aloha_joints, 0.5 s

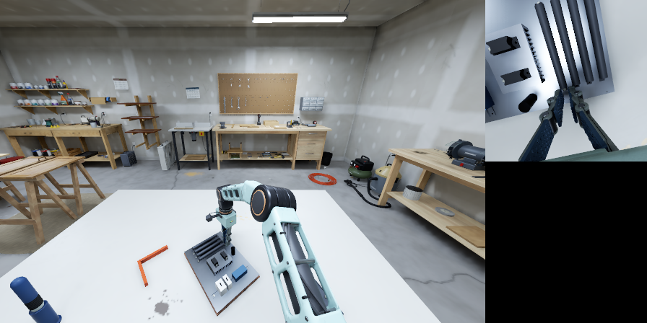R joints -8 62 23 62 -21 61 -99, 628 217 38, -3 1 -100, 78 63 -2, 13. Torso joints 306. Base. Camera 13 135 720, 93 0 -37, 0 -100 0
[-0.138, 1.074, 0.399, 1.089, -0.370, 1.073, -1.721, 0.09, 0.306, 0.000, 0.000, 0.000]

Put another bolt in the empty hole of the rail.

[-0.134, 0.997, 0.388, 1.126, -0.367, 1.131, -1.691, 0.20, 0.306, 0.000, 0.000, 0.000]
